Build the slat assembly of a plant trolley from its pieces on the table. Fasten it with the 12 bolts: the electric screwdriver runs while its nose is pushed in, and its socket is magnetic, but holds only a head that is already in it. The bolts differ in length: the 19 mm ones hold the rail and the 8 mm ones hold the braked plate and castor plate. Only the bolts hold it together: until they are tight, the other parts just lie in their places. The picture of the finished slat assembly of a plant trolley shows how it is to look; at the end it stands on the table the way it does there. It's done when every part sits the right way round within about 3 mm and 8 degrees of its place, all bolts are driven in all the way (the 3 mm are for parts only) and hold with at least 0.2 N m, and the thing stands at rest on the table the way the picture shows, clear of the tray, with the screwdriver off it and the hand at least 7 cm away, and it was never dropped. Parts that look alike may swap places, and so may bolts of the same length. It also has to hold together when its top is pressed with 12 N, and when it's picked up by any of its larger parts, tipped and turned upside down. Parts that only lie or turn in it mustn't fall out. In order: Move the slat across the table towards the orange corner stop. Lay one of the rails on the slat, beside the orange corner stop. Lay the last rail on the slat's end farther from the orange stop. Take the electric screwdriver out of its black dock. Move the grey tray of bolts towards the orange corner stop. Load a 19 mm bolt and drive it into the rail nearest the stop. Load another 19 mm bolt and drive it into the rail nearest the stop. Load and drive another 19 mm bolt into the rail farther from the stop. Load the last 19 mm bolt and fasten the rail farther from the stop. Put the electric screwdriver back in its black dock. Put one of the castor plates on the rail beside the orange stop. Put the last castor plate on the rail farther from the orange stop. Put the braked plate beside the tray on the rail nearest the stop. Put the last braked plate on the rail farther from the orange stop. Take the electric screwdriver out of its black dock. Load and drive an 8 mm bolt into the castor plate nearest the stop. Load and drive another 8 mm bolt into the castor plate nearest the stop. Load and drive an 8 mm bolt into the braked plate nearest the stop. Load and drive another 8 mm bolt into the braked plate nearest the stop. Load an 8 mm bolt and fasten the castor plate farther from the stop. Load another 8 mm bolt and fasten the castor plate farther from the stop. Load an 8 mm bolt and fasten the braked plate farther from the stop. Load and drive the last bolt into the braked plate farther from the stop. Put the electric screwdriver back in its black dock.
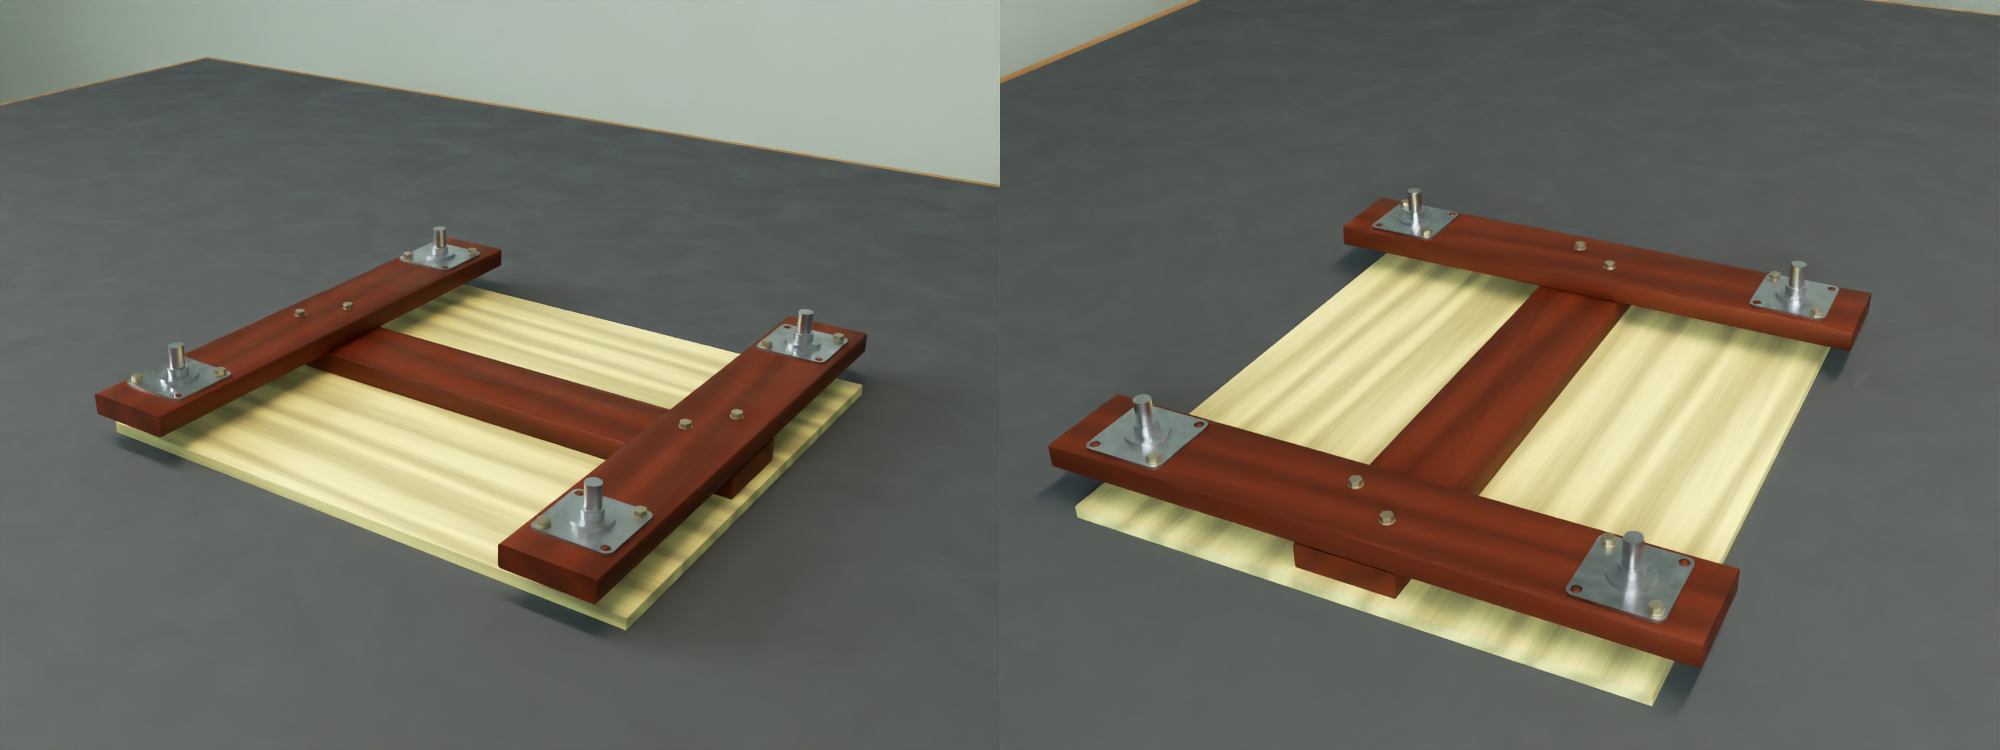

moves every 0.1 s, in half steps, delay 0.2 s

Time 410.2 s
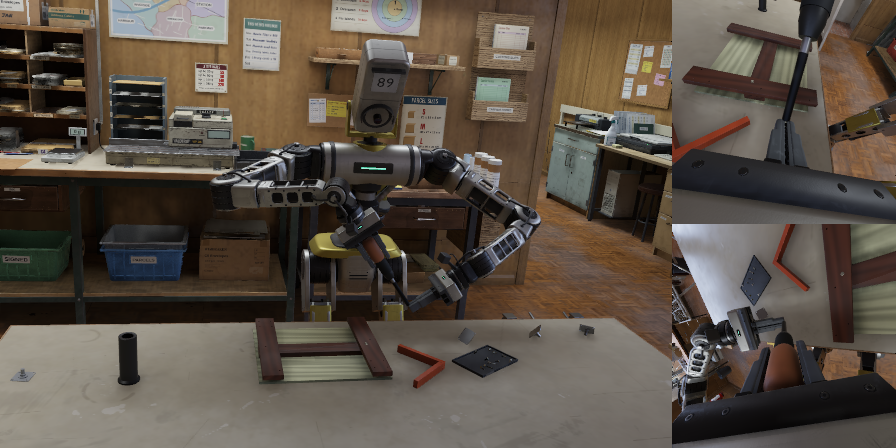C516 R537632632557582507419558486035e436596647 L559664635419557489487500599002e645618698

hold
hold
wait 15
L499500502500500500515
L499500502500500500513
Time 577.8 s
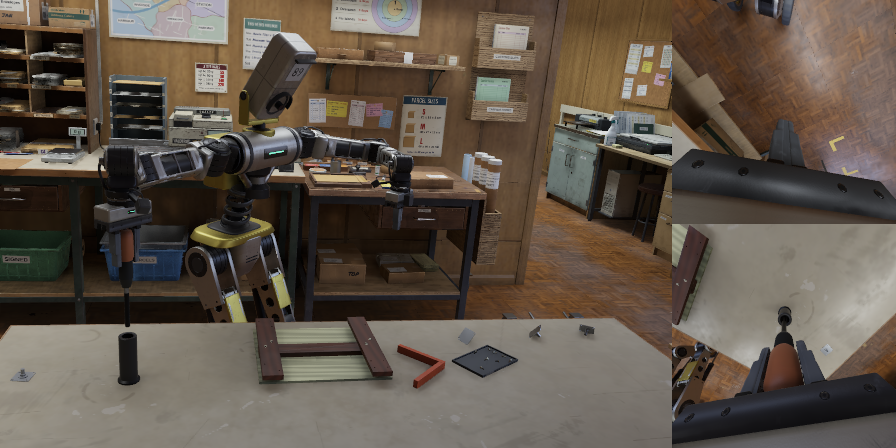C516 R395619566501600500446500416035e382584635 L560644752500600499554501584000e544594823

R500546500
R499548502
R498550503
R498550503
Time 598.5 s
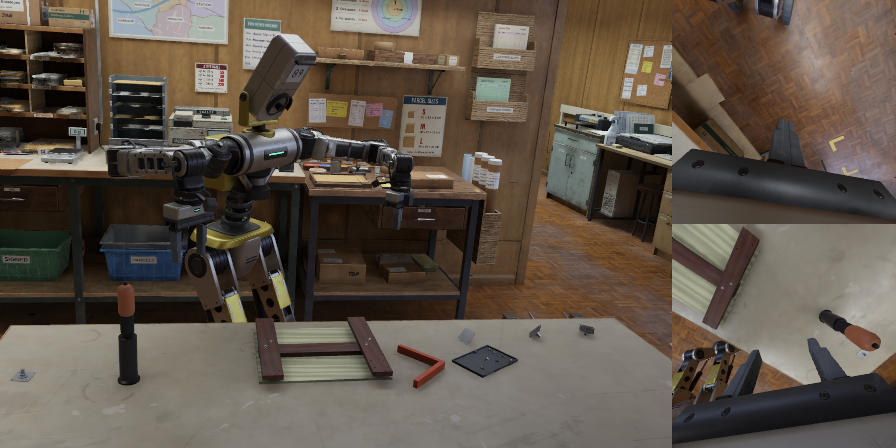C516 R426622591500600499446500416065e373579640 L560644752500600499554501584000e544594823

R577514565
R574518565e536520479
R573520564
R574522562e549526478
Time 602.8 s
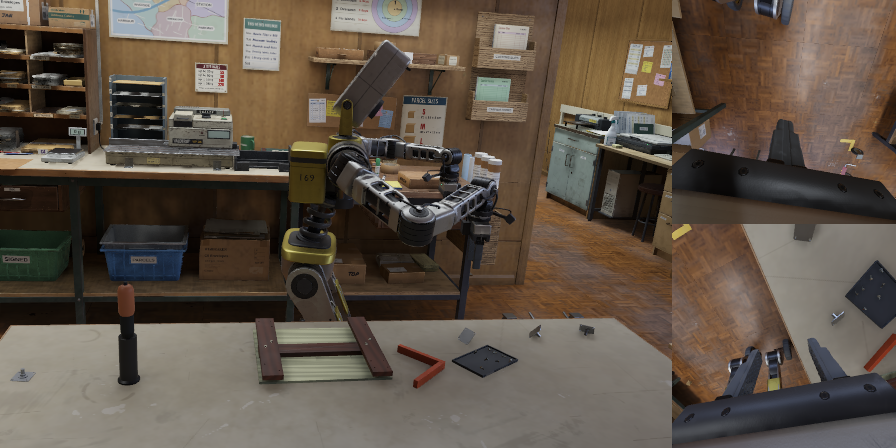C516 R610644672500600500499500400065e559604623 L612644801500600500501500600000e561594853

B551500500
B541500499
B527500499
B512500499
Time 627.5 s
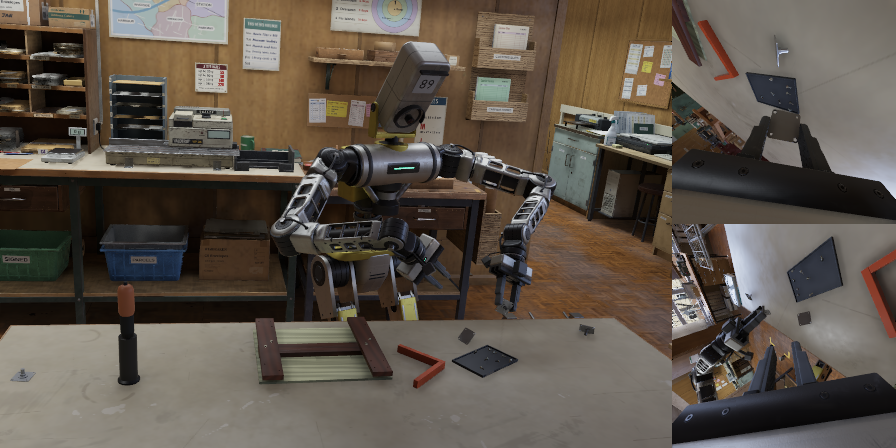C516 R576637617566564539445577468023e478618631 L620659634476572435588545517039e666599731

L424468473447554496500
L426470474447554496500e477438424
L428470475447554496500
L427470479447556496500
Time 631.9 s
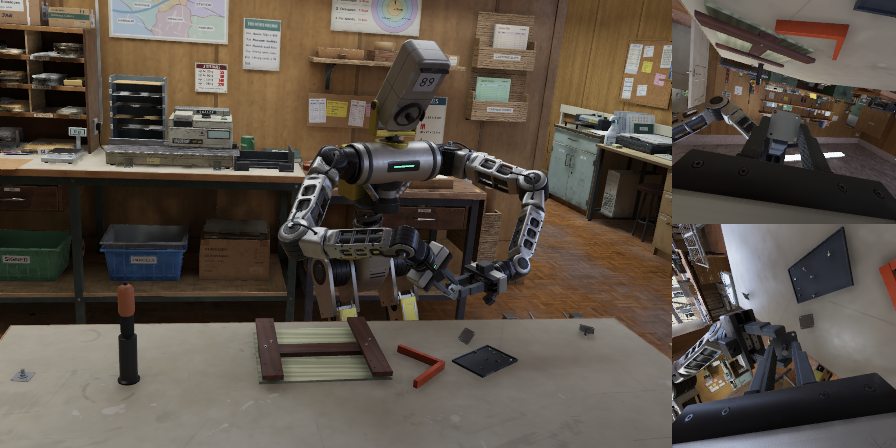C516 R582643621565565539445576466023e483620632 L583644622415515450551501414039e651592702

R500500500500500500478
hold
hold
hold
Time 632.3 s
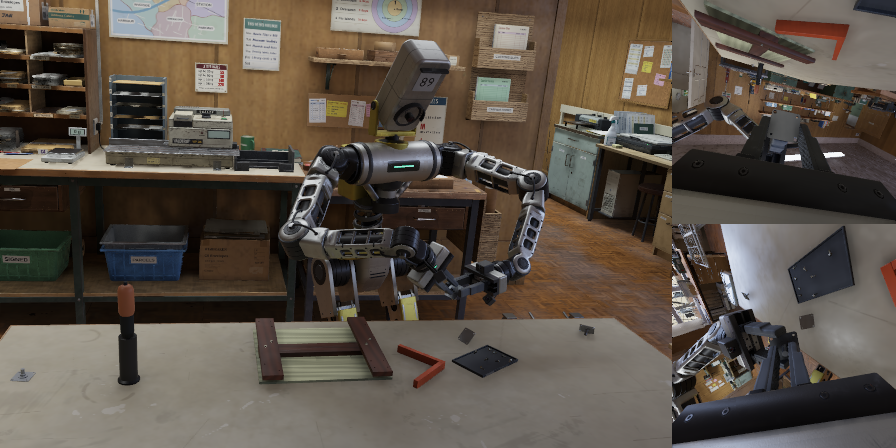C516 R582644621565565539444576466009e483620632 L583644622415514450551501414039e651592702

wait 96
L498500499501502498517
hold
hold
L500500500
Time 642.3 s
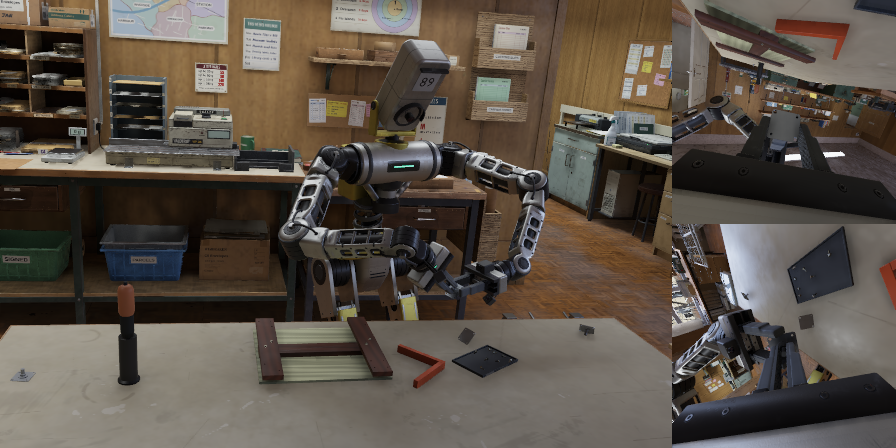C516 R582643621565565539444576466009e483620632 L583644622415515450551501414041e651592702

L502498501
L509498504
R498502499 L520496509
R495504497499502502500 L534494521500498500500
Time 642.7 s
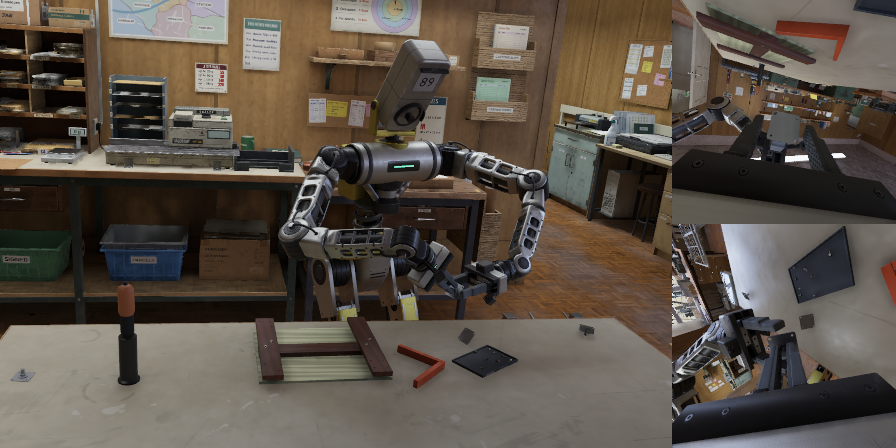C516 R582643621565565539445576466009e483620632 L583644622414515451550501413056e651592702

R490506490498502506500 L543490532503496499500
R475512476497506512500 L545488548511490498500
R461522459494508520500 L539486560521484495505
R446534444488512528500 L525482573532474493500
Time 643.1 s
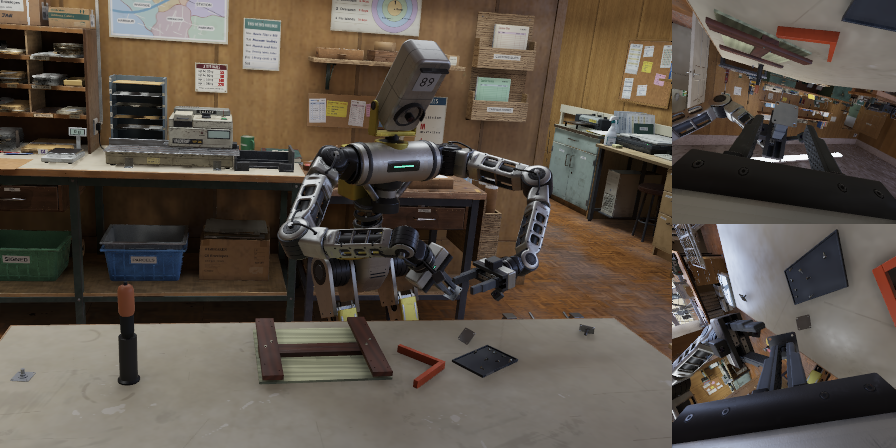C516 R581644620564567538442574466009e483620632 L591643627416516449552502415056e655590707

R436544434486514534500 L512480581541466489500
R431546427486516539500 L506480587547462488500
R429544423486516539500 L506484587548460487500
R429540423484516538500 L512490581550460488500
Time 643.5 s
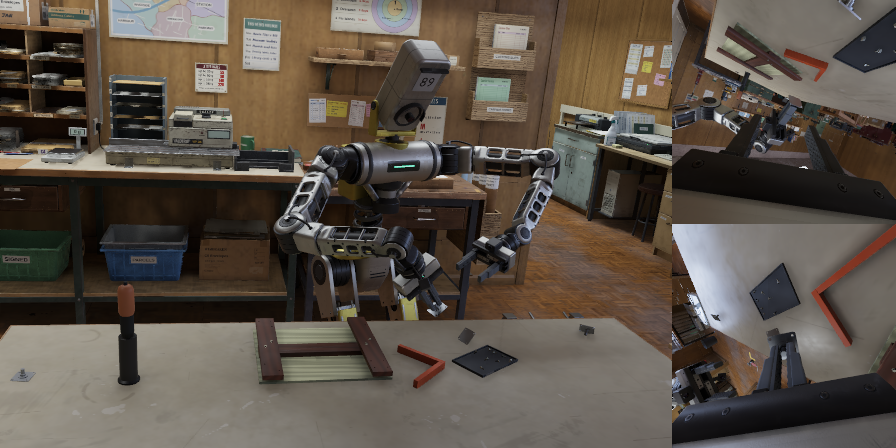C516 R569652607550582527425557467009e480616631 L596639643430536438570518431061e665579724

R429540427483516539500 L520494574550458488500e507474558
R429540430485518540500 L528498565550458488503e504488547
R434536433486516539500 L538502562552458487500e504494534
R442532439486514534500 L544504559552458487500
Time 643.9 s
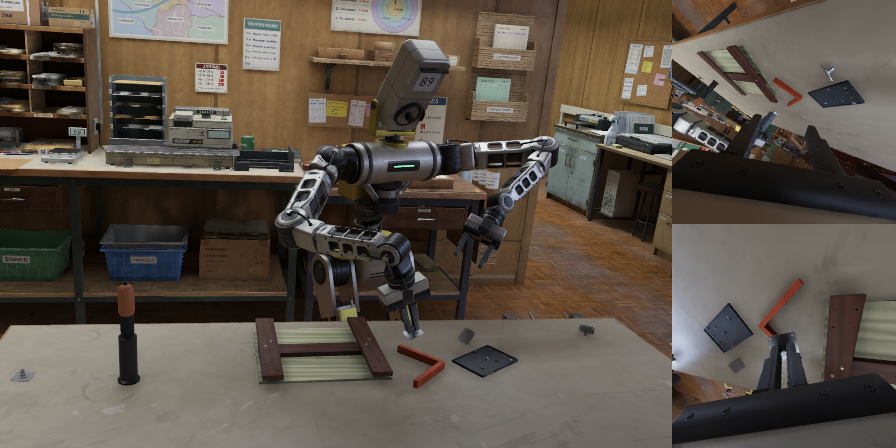C516 R553661591527596512408529472009e481612629 L600636660454564438589529465061e669572741

R448526448488512528500 L550504554552458487496
R461518461491508520500 L555506547552458487500
R475510476494504513500 L558506539551458486500
R490504490498502506500 L562506533548458487500
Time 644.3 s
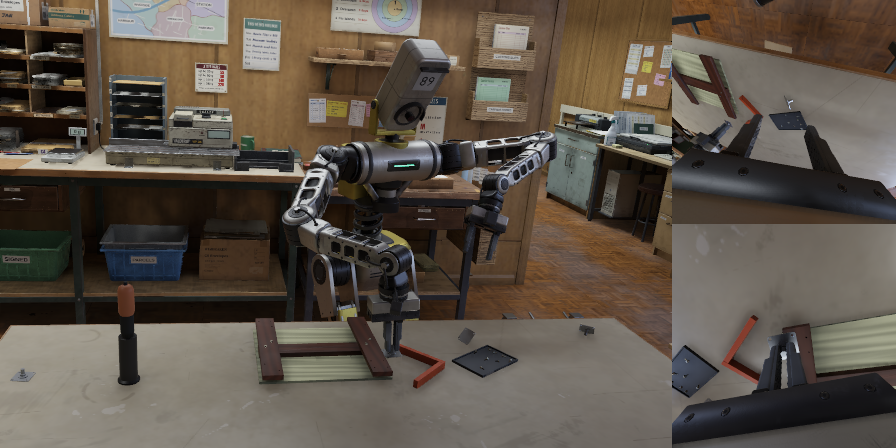C516 R541667579504600502402505481009e485610627 L610637673478588457596527505060e669568747

R497502498 L567506526545462487500
L576510516538468490500e493484486
L584514504529476493500e501508498
Re497494498 L590518496518484495500
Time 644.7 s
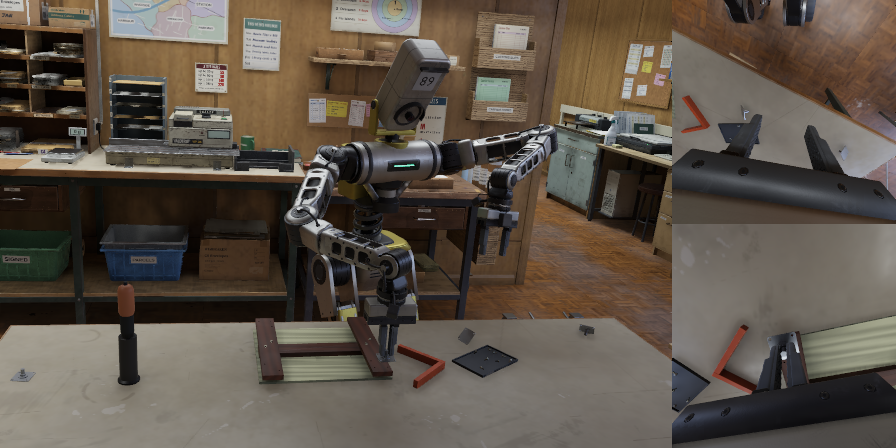C516 R539668577500600501402500482009e486609626 L623639680495599485591510539060e667563743

L590518489509492497500
L581516488507494497500
L567514490
L547510491501498498500
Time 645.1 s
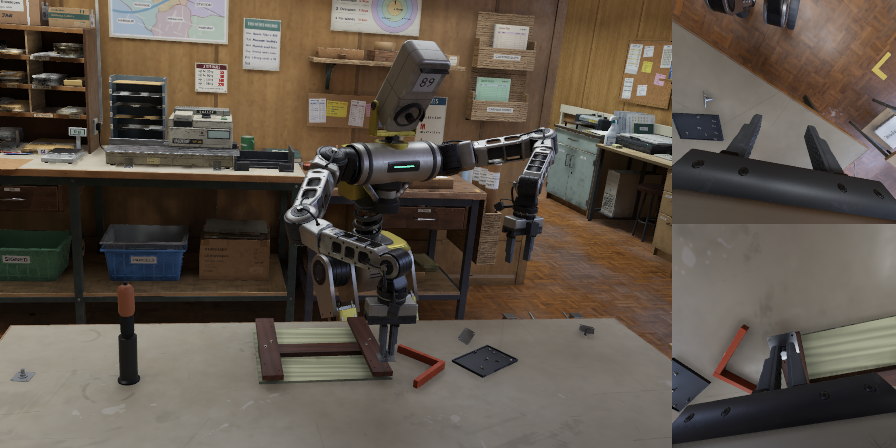C516 R539668577500600500402500482009e486609626 L642642678499600497587502549060e667565744

L531506494501498498500
L515502496
hold
hold
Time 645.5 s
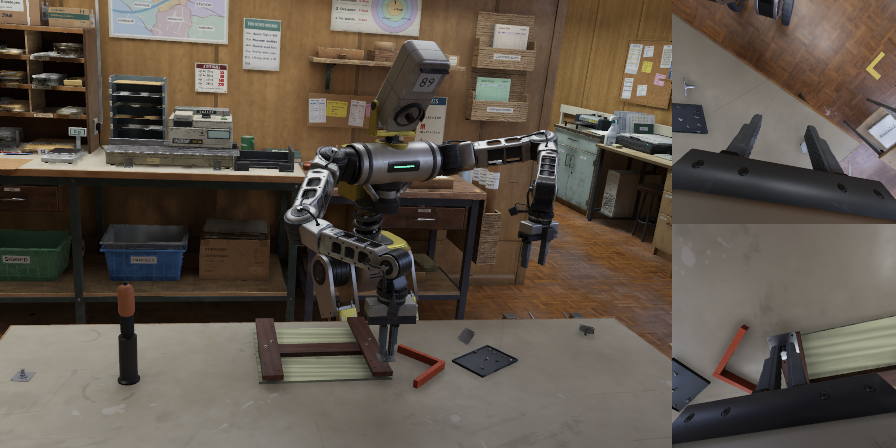C516 R539668577500600501402501482009e486609626 L651644677500600499586501551060e668567744

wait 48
R499500502
R495504507
R493512514
R490520525
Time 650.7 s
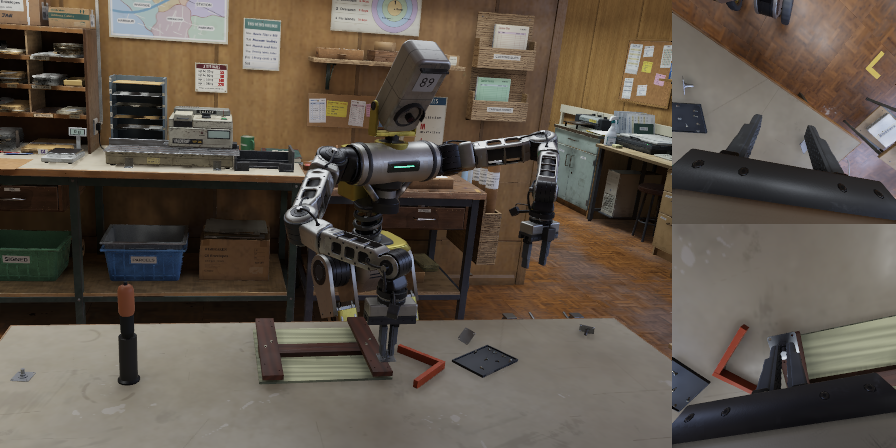C516 R539668577500600501402501482009e486609626 L651644677500600499586501551060e668567744

R487524533499500502500
R489526531
R490526525
R494522515
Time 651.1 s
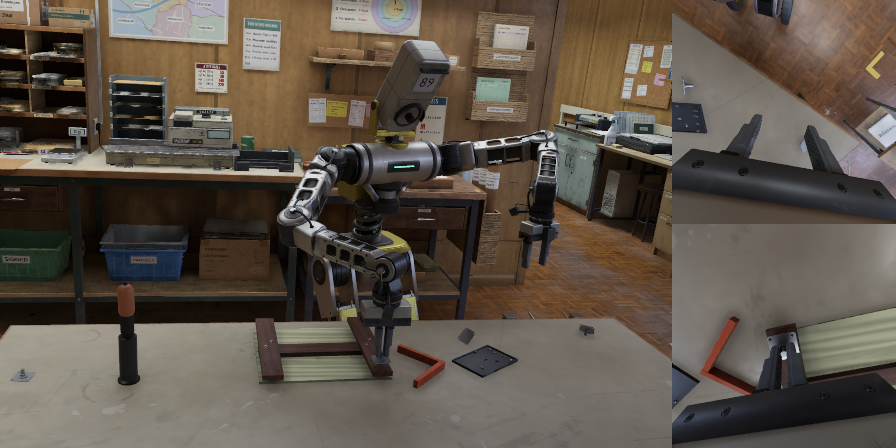C516 R537673583500600500402500482009e481611628 L651644677500600499586501551060e668567744

R498516506
R501510503
R500510500
hold
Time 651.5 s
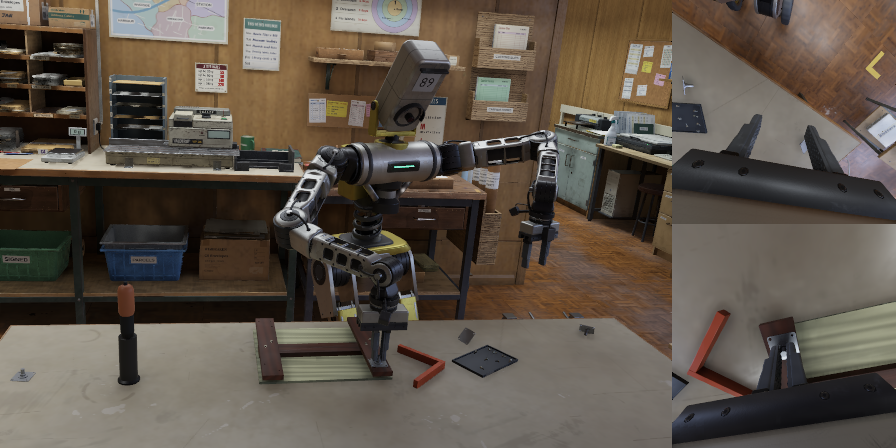C516 R536677586500600500402500482009e479612629 L651644677500600499586501551060e668567744

R501510498
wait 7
R504506501500498500500
R506506499
R504510501
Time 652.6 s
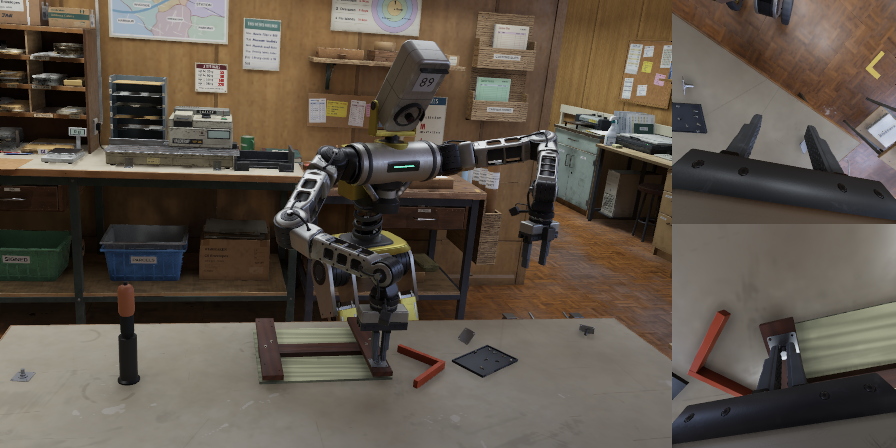C516 R536677585500600500402500482009e479613629 L651644677500600499586501551060e668567744

R502508501
hold
hold
hold
hold
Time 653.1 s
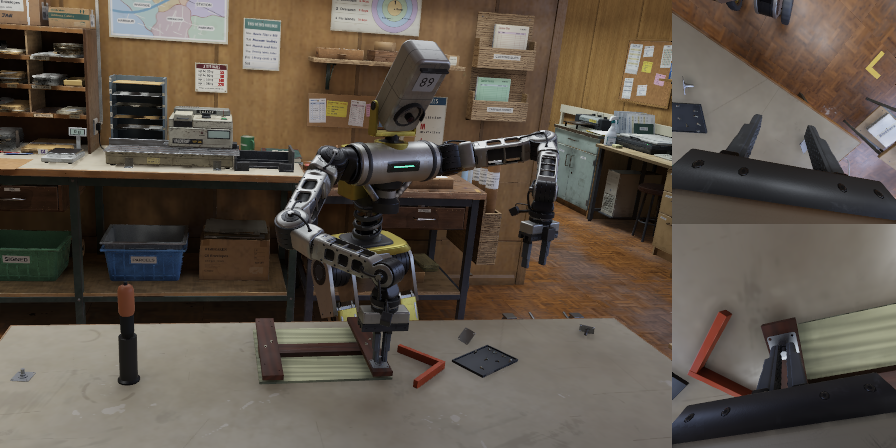C516 R536677585500600500402500482009e480613629 L651644677500600499586501551060e668567744

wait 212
R500508500500498500514
R500508500500498500513
R500504500500500500500
hold
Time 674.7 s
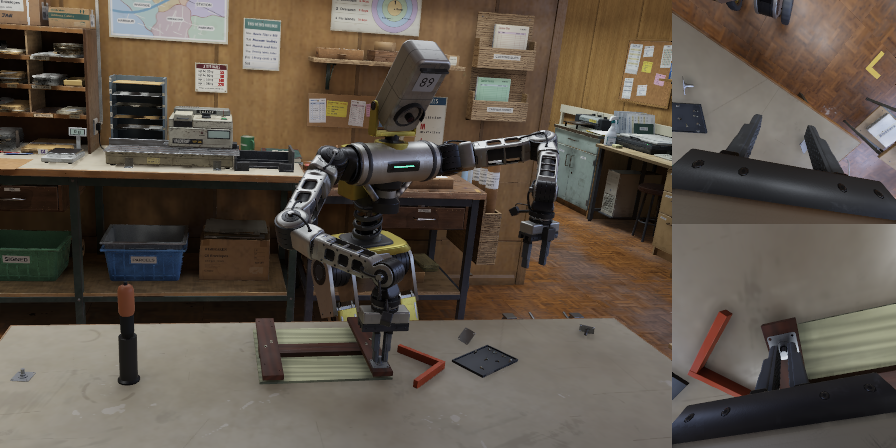C516 R536678586500600500402500481023e480613629 L651644677500600499586501551060e668567744

R500494500 L503502499500496500500
R499486497 L508508496500486500500
R499476497 L517518490500468500504
R498466499 L528526483500448500500
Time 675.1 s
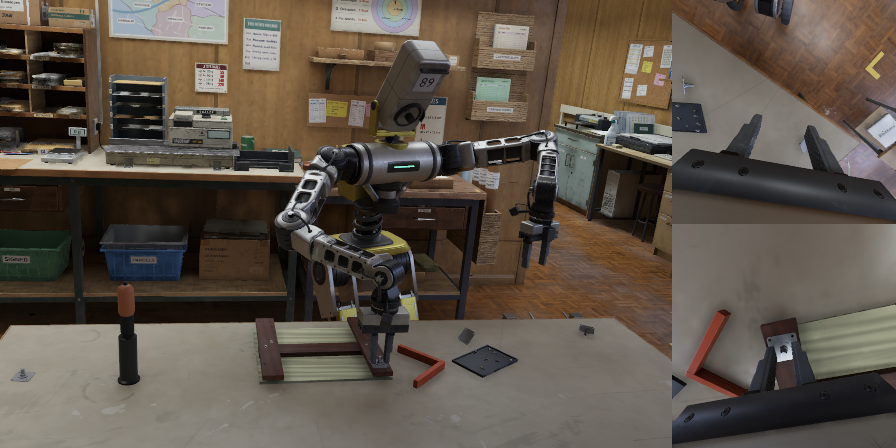C516 R536678586500600500402500481022e480613629 L652644677500600499585501552060e668567744

R498464499 L541534479500430500500e504530483
R500472500 L552542477500416500500
R500482500 L559546477500408500500
L559548475500406500500
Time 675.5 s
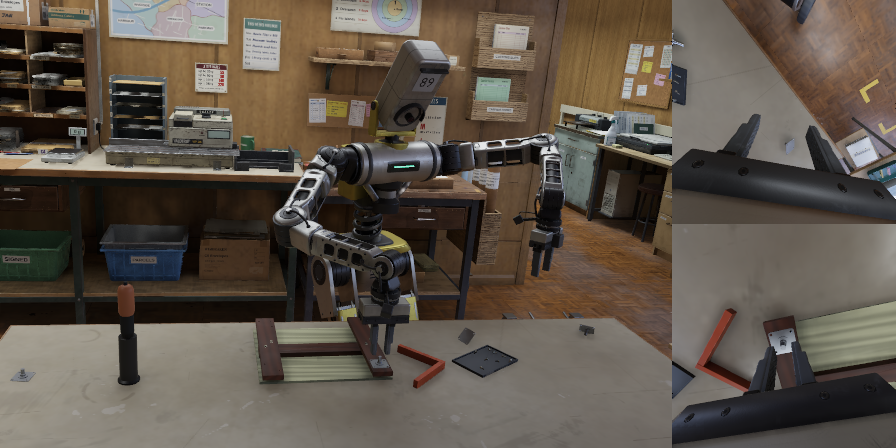C516 R536671585500600500402500481022e479611629 L657649673500600499562500579064e668570741

L554546474500406500500
L555546472498406499500e493520461
L556546471498406499504
L557546473498406499500
